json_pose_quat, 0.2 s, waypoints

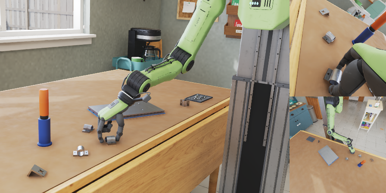R 469 -368 15, 0 -1 -100, 84 -54 1, 25, tips 15 19 124, 15 75 126, 6 43 74, -10 40 66. Base. Camera 1364 333 466, -82 -52 -25, -54 84 5
{"arm": {"position": [0.469, -0.368, 0.015], "rotation": [0.006, 0.876, 0.482, -0.001], "gripper": 0.025, "thumb": [0.015, 0.019, 0.124], "index": [0.015, 0.075, 0.126], "middle": [0.006, 0.043, 0.074], "ring": [-0.010, 0.040, 0.066]}, "base": [0.000, 0.000, 0.000]}

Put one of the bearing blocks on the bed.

{"arm": {"position": [0.469, -0.368, 0.014], "rotation": [0.006, 0.876, 0.482, -0.002], "gripper": 0.007, "thumb": [0.015, 0.023, 0.124], "index": [0.015, 0.070, 0.125]}}
